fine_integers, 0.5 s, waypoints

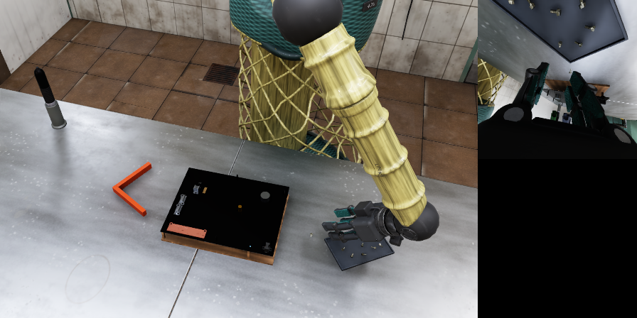R 577 -446 827, -68 -13 -73, 20 -98 -1, 42. Base. Camera 960 -1036 1762, -55 41 -73, 60 80 0
57673,-44551,82715,28432,2961,-11349,4163,0,0,0

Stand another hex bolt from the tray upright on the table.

60546,-42700,82115,25358,3675,-15448,4170,1,1,1
